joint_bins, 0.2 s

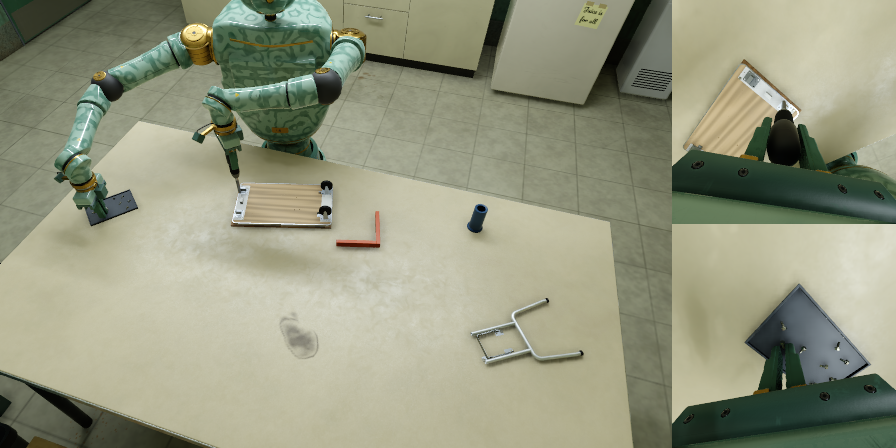R joints 79 63 -78 65 -123 93 63, 538 -522 775, 0 1 -100, -100 -2 0, 7. L joints 113 -6 -99 85 131 -98 59, 437 -105 916, 1 0 -100, -87 -49 -1, 34. Torso joints 233. Base. Camera 1477 246 1854, -65 -2 -76, -4 100 1

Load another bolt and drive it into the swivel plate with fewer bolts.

128 128 128 128 128 128 128 19 128 128 128 128 128 128 128 56 128 128 128 128
